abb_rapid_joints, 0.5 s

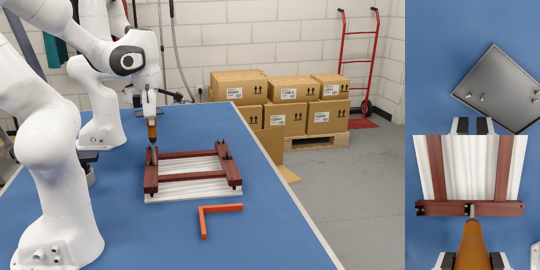R joints 3 -30 58 152 32 49 35, 268 -20 228, 2 0 -100, 0 -100 0, 35. L joints -94 9 19 163 -20 9 -93, 182 688 59, 0 0 -100, 62 78 0, 8. Camera 319 -1138 618, 9 92 -38, 99 -11 -3
T_ROB_R: MoveAbsJ [2.9,-29.6,58.0,152.3,32.4,48.9,34.7], vmax, fine, tool0;
T_ROB_R: g_MoveTo 35.2;
T_ROB_L: MoveAbsJ [-94.1,8.9,19.2,163.1,-20.3,9.2,-93.2], vmax, fine, tool0;
T_ROB_L: g_MoveTo 8.4;

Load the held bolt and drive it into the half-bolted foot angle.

T_ROB_R: MoveAbsJ [2.9,-29.4,58.3,152.6,32.6,48.1,34.7], vmax, fine, tool0;
T_ROB_R: g_MoveTo 0.0;
T_ROB_L: MoveAbsJ [-102.8,8.2,27.0,164.3,-23.2,9.4,-128.7], vmax, fine, tool0;
T_ROB_L: g_MoveTo 9.2;
